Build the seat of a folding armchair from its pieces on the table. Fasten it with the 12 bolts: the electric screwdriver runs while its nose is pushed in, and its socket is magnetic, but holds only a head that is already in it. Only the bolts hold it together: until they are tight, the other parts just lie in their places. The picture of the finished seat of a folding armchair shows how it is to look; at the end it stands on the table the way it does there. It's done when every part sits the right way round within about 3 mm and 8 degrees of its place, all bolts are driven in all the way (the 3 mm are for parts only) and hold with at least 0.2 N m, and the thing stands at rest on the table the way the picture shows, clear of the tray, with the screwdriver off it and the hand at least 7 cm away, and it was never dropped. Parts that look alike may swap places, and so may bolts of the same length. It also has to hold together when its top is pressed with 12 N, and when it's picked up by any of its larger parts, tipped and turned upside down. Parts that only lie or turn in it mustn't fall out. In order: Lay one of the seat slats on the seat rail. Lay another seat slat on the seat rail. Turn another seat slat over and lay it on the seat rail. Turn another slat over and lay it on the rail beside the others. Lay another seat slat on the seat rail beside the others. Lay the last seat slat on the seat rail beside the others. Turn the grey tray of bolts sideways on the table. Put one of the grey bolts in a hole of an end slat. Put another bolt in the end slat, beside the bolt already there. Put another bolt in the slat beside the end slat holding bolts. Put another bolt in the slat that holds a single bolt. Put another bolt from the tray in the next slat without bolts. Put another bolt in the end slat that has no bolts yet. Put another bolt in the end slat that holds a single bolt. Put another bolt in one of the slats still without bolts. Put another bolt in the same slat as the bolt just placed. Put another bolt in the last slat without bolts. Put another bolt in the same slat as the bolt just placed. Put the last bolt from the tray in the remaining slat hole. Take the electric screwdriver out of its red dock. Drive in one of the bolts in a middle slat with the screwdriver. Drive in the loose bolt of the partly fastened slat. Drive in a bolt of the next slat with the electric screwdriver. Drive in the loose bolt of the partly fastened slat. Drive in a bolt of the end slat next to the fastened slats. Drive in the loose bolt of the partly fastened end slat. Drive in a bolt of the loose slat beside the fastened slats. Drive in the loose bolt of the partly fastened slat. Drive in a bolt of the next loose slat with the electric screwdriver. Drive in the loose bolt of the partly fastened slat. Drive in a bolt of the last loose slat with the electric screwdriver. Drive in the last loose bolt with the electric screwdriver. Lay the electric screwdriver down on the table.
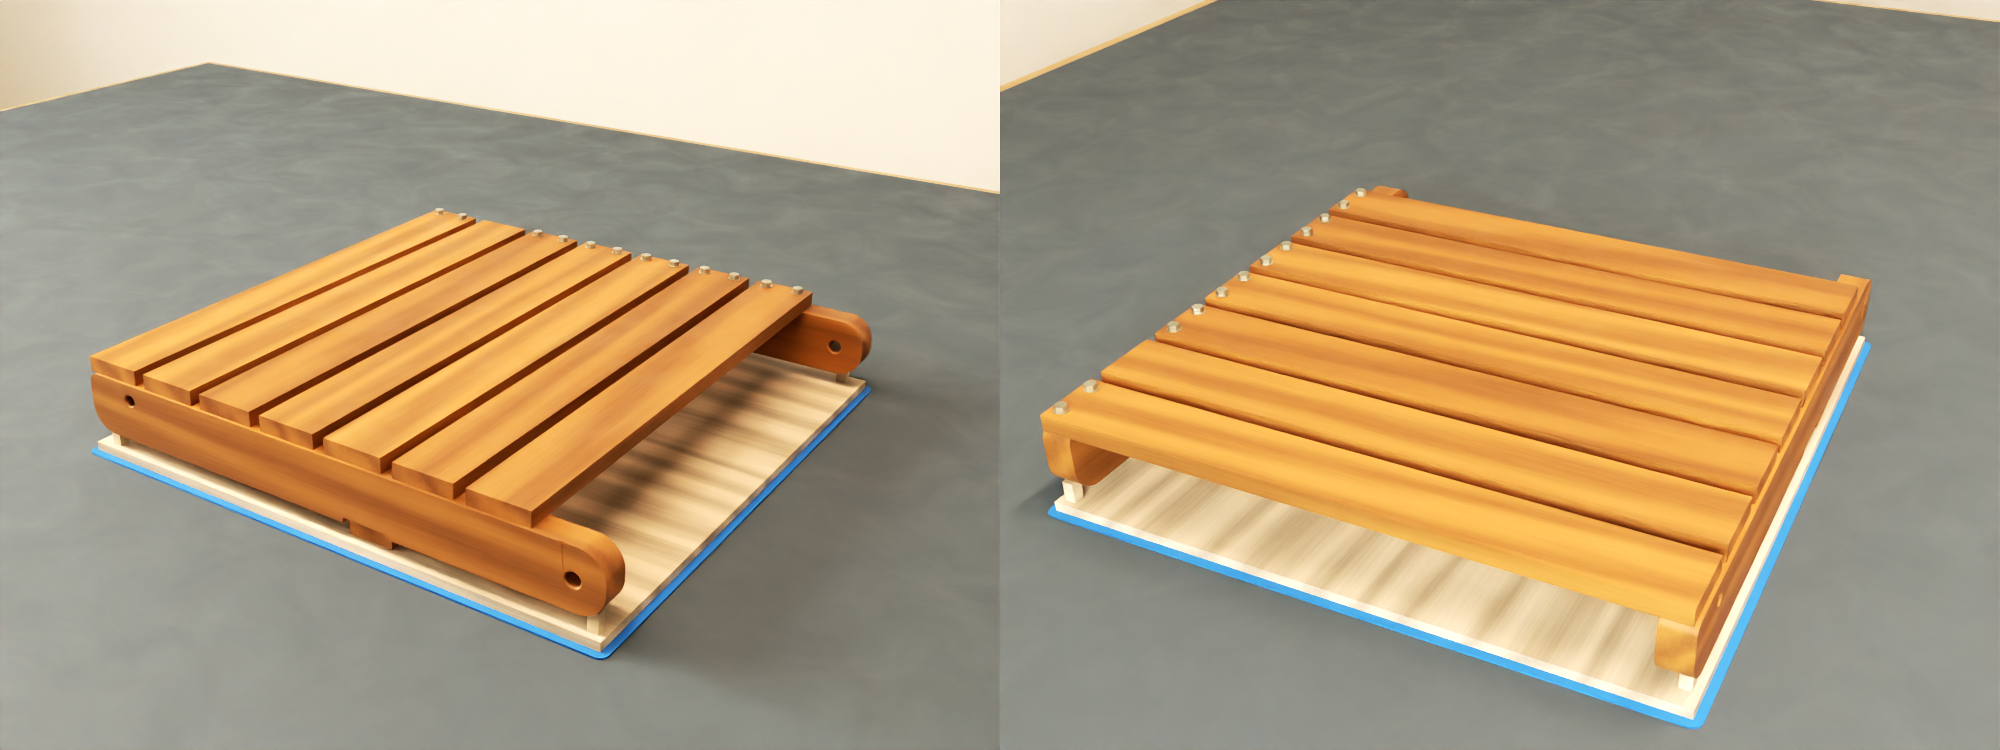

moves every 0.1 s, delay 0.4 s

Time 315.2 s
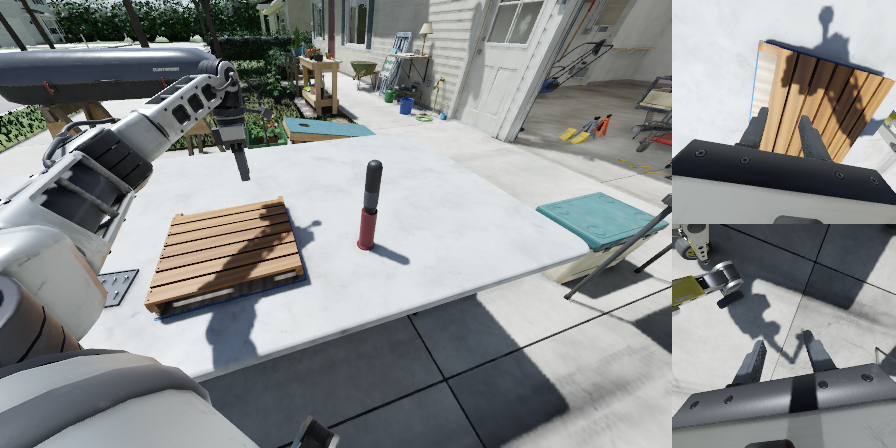C540 R605583258500600500566500575052e625535189 L443574384504599488533487406043e421538324 E528540

R500503500 L500503500
R500510500e500510500 L500510500
R500518500e500519500 L500518500
R500523500e500525500 L500524500e499522500
R500524500e500526500 L500524500e499523500
R500523500e500524500 L499523500e499523500
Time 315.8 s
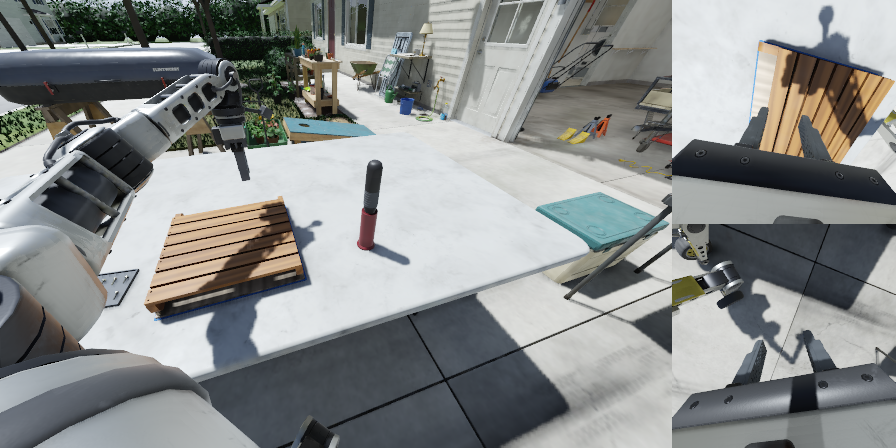C540 R605584258500600500566500575052e625534189 L443575384504599488532487406043e421537324 E528540

R500518500e500518500 L500518500
R500510500 L500510500
R500503500
hold
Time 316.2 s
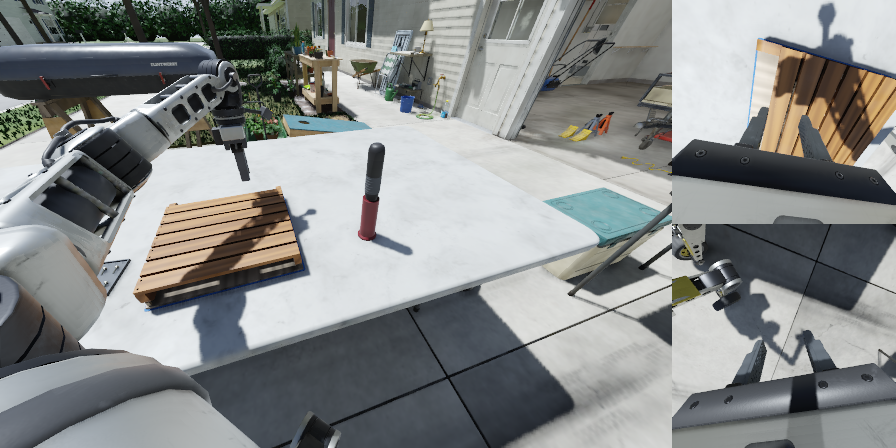C540 R605584258500600500566500575052e625534189 L443575384504599488533487406043e421536324 E528540

hold
L500500500
hold
hold
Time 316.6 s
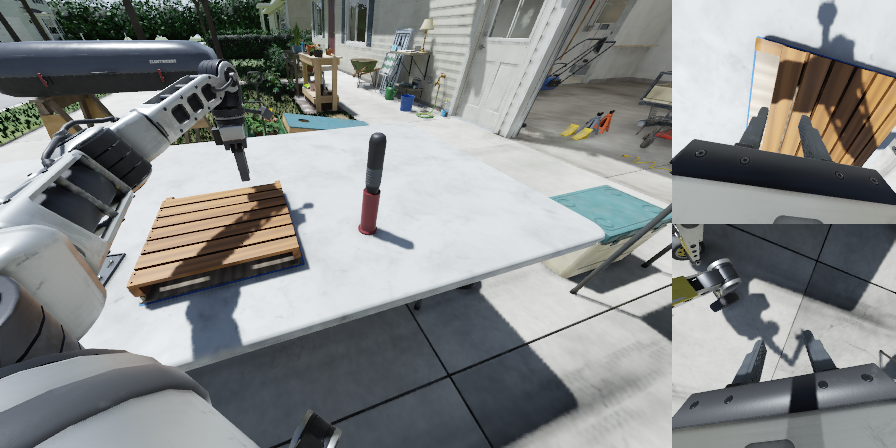C540 R605584258500600500566500575052e625535189 L443575384504599488532487406043e421538324 E528540

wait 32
R500494504502500500500
R501484512505500500500
R502472521509500499500
R503463528513500499500
R503458532514500499500
R503456533515500499500
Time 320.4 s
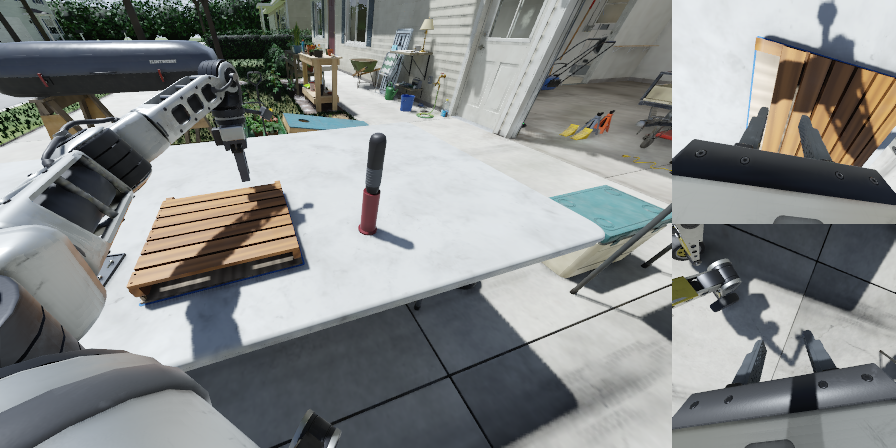C540 R605583259500600501566499575052e625535189 L443575384504599488532487406043e421538324 E528540

R502455533515500500500
R502454533515500500500
R503455533515500499500
R503455533515500499500e500488517
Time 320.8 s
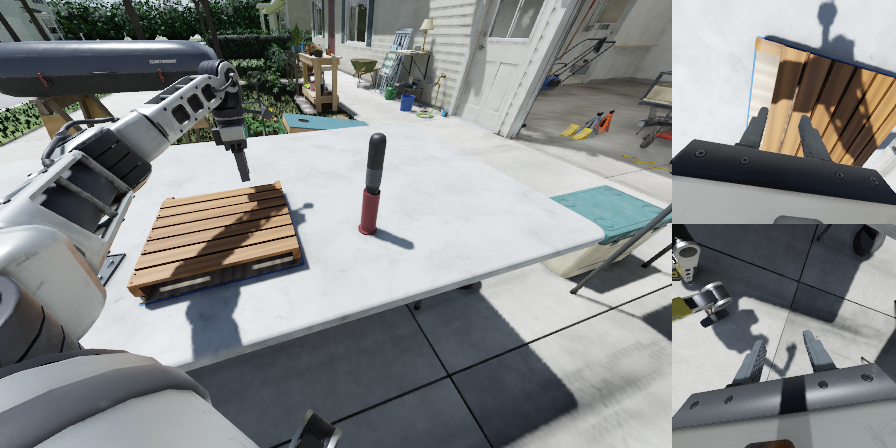C540 R607568270501598518566486574052e625533193 L443575384504599488532487406043e421538324 E528540

R503455532514500499500
R503455531514500499500
R502461528513500499500
R502469522511500499500
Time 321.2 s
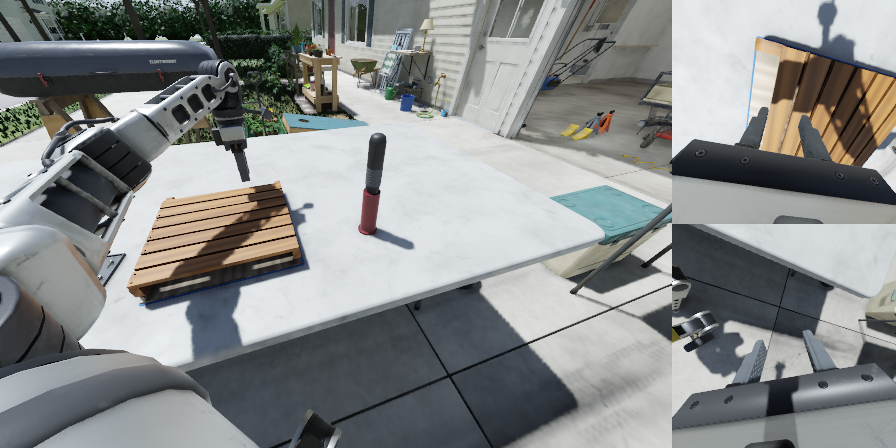C540 R608549284502592539566470569052e626529200 L443575384504599488532487406043e421538324 E528540

R501480514507500499500
R501491506
R500498502501500500500
hold
